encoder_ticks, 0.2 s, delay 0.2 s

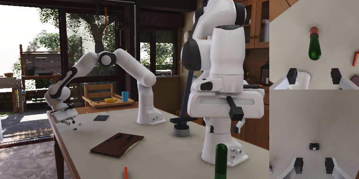R joints -13 49 -6 91 30 85 20, 603 -449 45, -43 60 -67, 81 59 0, 38. L joints -57 -15 10 142 4 53 11, 367 681 285, 1 0 -100, 87 -50 1, 58. Camera 863 1145 487, -42 -90 -14, -90 43 -1
1902,2602,1975,3078,2390,3017,2277,38,1405,1882,2162,3662,2089,2646,2171,58

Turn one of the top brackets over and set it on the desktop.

1913,2593,1981,3125,2401,2976,2270,38,1405,1882,2161,3662,2089,2646,2171,58
